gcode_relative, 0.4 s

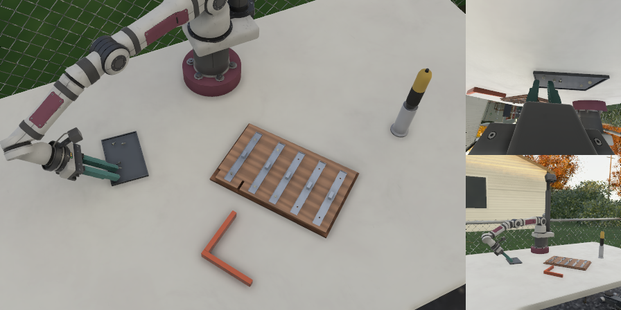R 224 -366 27, 13 69 -71, -98 17 0, 17. Camera 942 -367 1071, -51 23 -83, 42 91 0

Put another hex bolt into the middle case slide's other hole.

G91 G1 X-0.2 Y0.3 Z-1.7
